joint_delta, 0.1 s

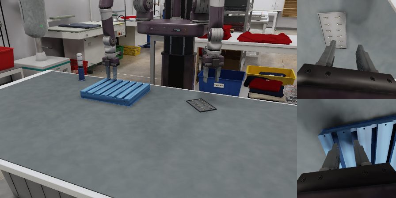R joints 20 48 41 95 -3 -5 -16, 335 -287 65, 1 0 -100, 1 100 0, 36. L joints 24 39 36 94 2 11 5, 382 330 136, 1 0 -100, -50 87 0, 50. Torso joints 825. Base. Camera 1628 515 532, -85 -36 -38, -39 92 0

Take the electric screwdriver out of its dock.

R500492499507498503502500
